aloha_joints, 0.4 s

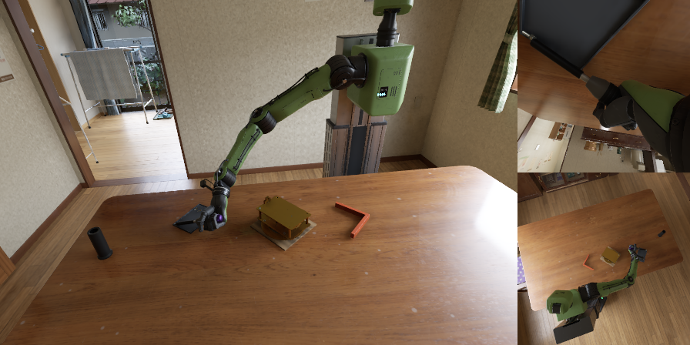R joints -18 60 52 21 -97, 407 -717 834, 88 -44 18, 27 17 -95, 0, tips 35 63 103, 20 37 69, 5 36 68, -9 32 63. Torso joints 686. Base. Camera 1108 -550 1440, -86 4 -51, 8 99 -6
[-0.313, 1.053, 0.911, 0.370, -1.688, 0.00, 0.035, 0.063, 0.103, 0.020, 0.037, 0.069, 0.005, 0.036, 0.068, -0.009, 0.032, 0.063, 0.686, 0.000, 0.000, 0.000]

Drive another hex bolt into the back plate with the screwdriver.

[-0.350, 1.068, 0.963, 0.331, -1.669, 0.00, 0.034, 0.066, 0.102, 0.021, 0.046, 0.056, 0.005, 0.047, 0.059, -0.010, 0.044, 0.053, 0.690, 0.000, 0.000, 0.000]
